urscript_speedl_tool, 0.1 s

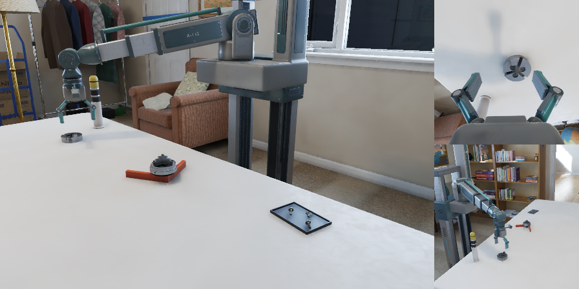R -517 328 1283, 0 100 0, -89 0 -45, 96. Base. Camera 405, 0 31 95, 100 0 0

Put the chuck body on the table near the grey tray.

speedl(in_tool([-0.008, 0.039, 0.030, 0.00, 0.00, 0.70]), a=5)
rq_move(0)
set_base([0.000, 0.000, 0.00])
